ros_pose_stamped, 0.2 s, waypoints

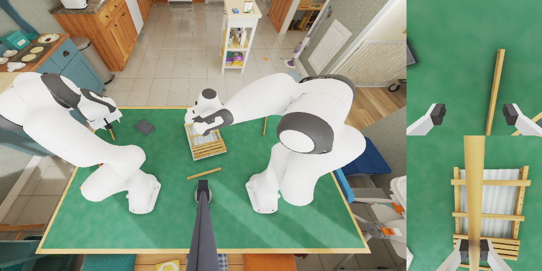R 417 19 948, 15 16 -98, 30 -95 -12, 15. L 475 672 829, -10 -10 -99, -62 78 -2, 80. Head 0 60. Camera -93 0 1656, 50 0 -87, 0 -100 0
right_pose: {position: {x: 0.4169, y: 0.0188, z: 0.9478}, orientation: {x: -0.983, y: -0.145, z: -0.085, w: 0.071}}
right_gripper: {position: 0.0149}
left_pose: {position: {x: 0.4746, y: 0.6716, z: 0.8295}, orientation: {x: 0.328, y: -0.942, z: 0.029, w: 0.061}}
left_gripper: {position: 0.0798}
head: {pan: -0.001, tilt: 1.048}

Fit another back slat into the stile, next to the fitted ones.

right_pose: {position: {x: 0.4071, y: 0.0144, z: 0.9377}, orientation: {x: -0.995, y: -0.031, z: -0.068, w: 0.068}}
right_gripper: {position: 0.0114}
left_pose: {position: {x: 0.4762, y: 0.6816, z: 0.8247}, orientation: {x: 0.310, y: -0.949, z: 0.018, w: 0.052}}
head: {pan: -0.002, tilt: 1.049}
